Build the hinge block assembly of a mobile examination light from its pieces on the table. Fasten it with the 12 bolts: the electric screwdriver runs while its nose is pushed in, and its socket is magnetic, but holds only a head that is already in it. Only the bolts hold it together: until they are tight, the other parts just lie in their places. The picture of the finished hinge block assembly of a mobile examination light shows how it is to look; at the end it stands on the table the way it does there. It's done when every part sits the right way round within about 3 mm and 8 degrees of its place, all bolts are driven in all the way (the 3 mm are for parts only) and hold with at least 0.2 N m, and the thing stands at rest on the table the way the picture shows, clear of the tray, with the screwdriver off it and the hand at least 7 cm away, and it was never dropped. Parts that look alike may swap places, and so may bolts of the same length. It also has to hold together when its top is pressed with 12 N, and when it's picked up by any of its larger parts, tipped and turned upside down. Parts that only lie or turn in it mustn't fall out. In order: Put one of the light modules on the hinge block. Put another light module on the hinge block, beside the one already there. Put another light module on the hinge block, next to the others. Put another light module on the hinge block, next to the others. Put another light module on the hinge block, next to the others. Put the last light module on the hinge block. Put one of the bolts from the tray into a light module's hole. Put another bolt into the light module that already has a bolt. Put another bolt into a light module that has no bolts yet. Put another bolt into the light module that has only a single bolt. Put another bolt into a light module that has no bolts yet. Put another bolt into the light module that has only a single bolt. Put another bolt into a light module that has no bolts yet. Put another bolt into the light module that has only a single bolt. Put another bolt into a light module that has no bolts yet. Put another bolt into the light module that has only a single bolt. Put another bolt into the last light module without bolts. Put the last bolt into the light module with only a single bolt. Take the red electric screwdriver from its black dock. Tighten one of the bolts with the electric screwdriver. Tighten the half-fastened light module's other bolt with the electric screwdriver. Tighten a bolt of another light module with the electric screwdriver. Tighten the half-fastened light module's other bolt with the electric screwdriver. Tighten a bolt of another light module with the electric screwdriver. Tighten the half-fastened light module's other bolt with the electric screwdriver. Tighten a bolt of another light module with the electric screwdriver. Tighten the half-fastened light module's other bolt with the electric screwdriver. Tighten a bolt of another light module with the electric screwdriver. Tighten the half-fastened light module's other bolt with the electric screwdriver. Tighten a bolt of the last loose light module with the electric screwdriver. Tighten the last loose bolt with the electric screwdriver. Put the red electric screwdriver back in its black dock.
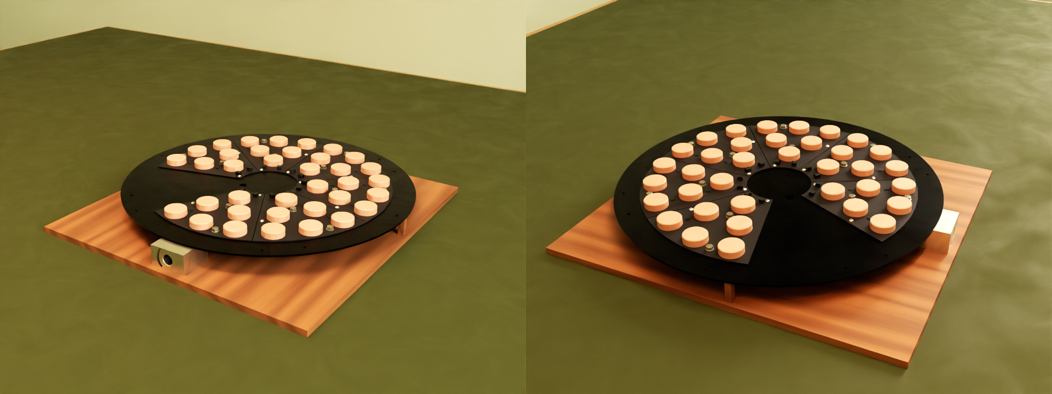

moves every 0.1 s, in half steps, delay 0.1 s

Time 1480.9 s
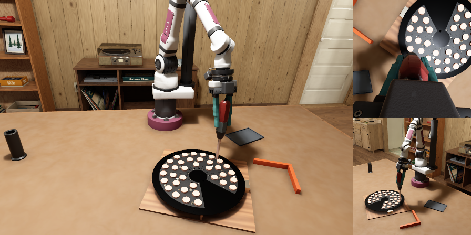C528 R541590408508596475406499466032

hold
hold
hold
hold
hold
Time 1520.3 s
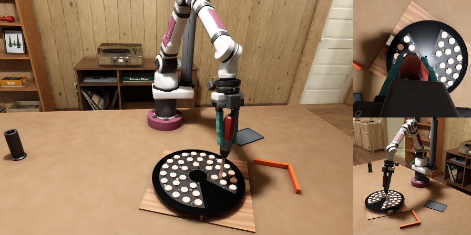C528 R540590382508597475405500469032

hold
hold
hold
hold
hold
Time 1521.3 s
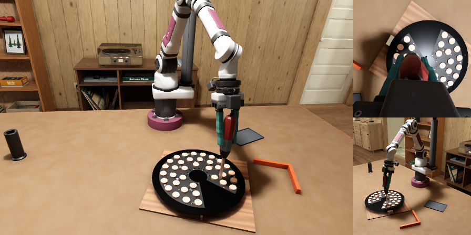C528 R540590382507597475405499469032

hold
hold
hold
hold
hold
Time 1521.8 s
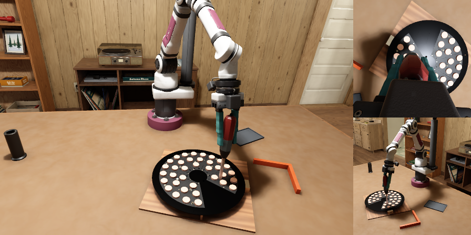C528 R540590382508597475405499469032

hold
hold
R499502502500498500500
R499496502500494500500
R499496502
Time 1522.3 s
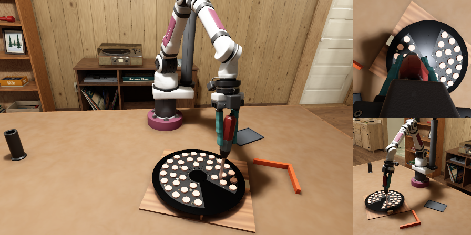C528 R540590382508596475405499469032

hold
hold
hold
hold
hold
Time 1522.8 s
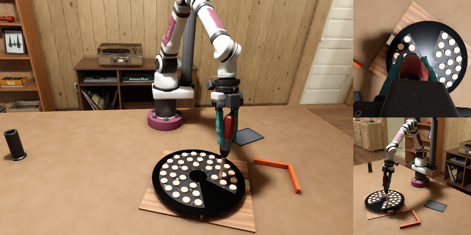C528 R540590383508596475406500467032

hold
hold
hold
R500496500
R500494500
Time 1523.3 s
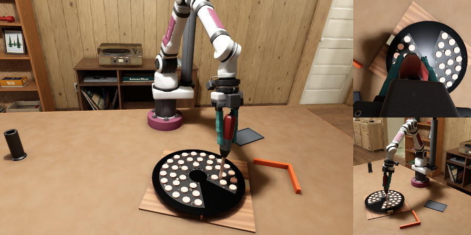C528 R540590383508596475406500467032

R500492500
R499490502
hold
hold
hold
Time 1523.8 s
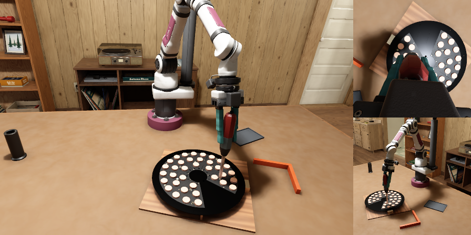C528 R540588383508597475406499467032

hold
hold
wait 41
R500494500
R500486500
R492482492
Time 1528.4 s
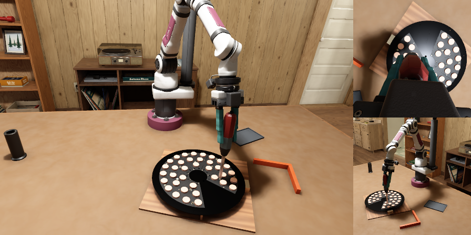C528 R540588383508597475406499467032

R481484477
R468488461
R457488448499502502500
R450490438
R447494435498502499500
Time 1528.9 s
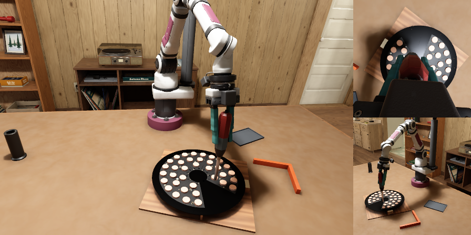C528 R533585375508597476406499467032

R448500437498502499500
R452502443497504501500
R460502451
R471502464
R483502478
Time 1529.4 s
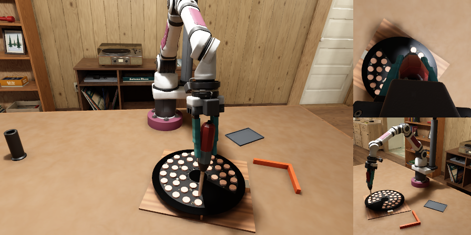C528 R520585359507597476405499469032

R491500490
hold
hold
hold
hold
hold
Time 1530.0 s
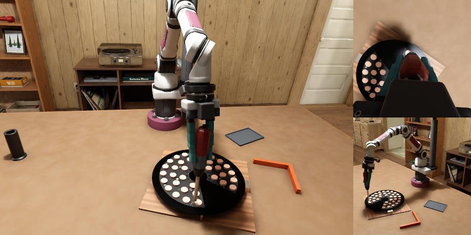C528 R518585356507597475405499469032

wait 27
R492502503
R487508505
R488508504
R493508501
R496506498
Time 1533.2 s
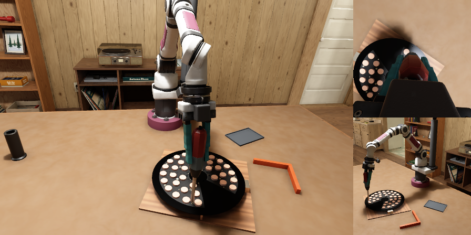C528 R516587357507597475405499469032

R498504499
R497500501
R497500501
R496500500
R495502502
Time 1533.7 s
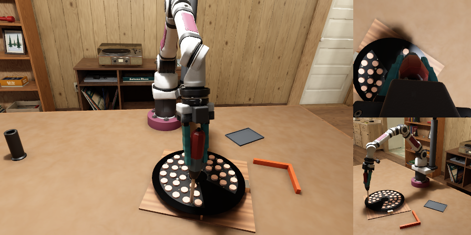C528 R515588357507597475405499469032

R499500502
R504500500
R504500500
R504500500
R504500500
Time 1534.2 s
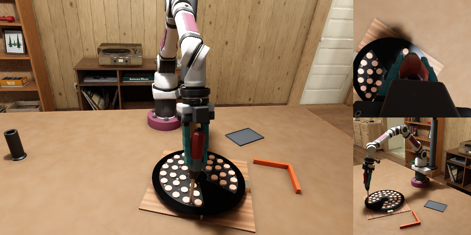C528 R515588357507597475405499469032

R505500498
R503502499
R497502501
R497506501
R500508500
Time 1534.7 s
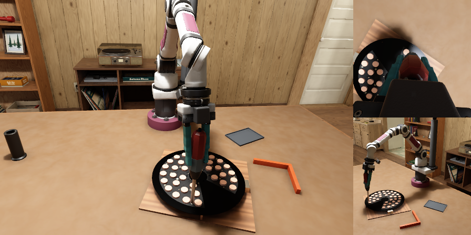C528 R516588357507596474405499469032

R500510500
R500510500
hold
hold
R500506500
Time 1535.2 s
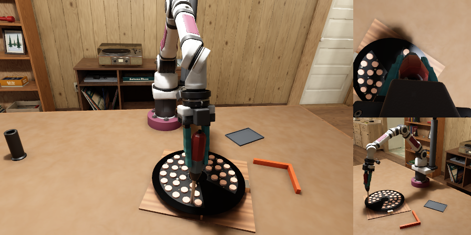C528 R516589357507597475405499469032

hold
hold
R500506500
hold
hold
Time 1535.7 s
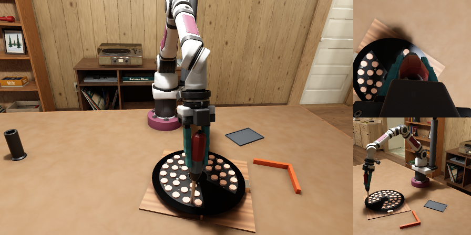C528 R516590357507597475405499469032

R500506500
hold
hold
R500506500
hold
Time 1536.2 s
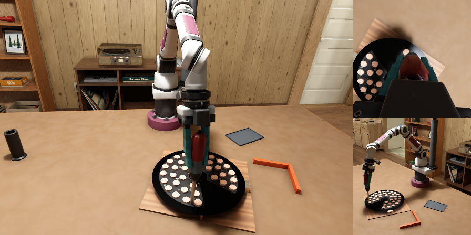C528 R516590357507597475405499469032

hold
R500506500
hold
hold
R500508500
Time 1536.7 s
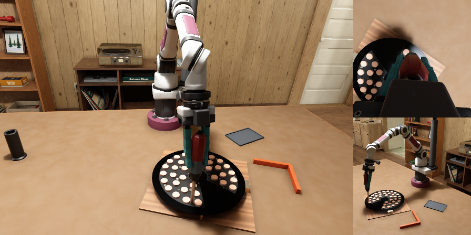C528 R516590357507597475405499469032

hold
hold
hold
hold
hold
